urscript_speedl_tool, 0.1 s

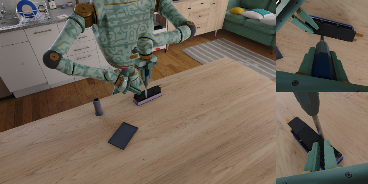R -30 679 842, 82 57 -6, -7 0 -100, 10. L 17 571 837, -1 100 1, 86 0 51, 29. Base. Camera 1517, -3 63 78, 100 5 0

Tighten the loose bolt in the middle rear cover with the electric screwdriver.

speedl(in_tool([0.000, 0.000, 0.000, 0.00, 0.00, 0.00]), a=5) # right
rq_move(232) # right
speedl(in_tool([0.000, 0.000, 0.000, 0.00, 0.00, 0.00]), a=5) # left
rq_move(255) # left
set_base([0.000, 0.000, 0.00])
